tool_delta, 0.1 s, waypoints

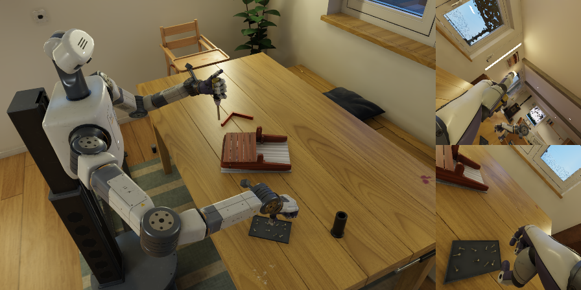R 154 935 727, 0 100 0, 78 0 63, 21, tips 17 22 106, 17 72 107, 7 43 74, -10 40 66, -21 39 60. L -59 668 1188, 7 -20 -98, -96 23 -12, 0, tips 66 -95 79, 22 -52 89, 5 -48 85, -12 -45 80, -30 -49 77. Base. Camera 1037, -4 63 78, 100 7 0

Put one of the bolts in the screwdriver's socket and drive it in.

R496502503499499501501t500500499i500501500m500500500r500500499l500500500 L503513579480504496500t499500501i500501496m500500496r500499497l500499500 B500500500
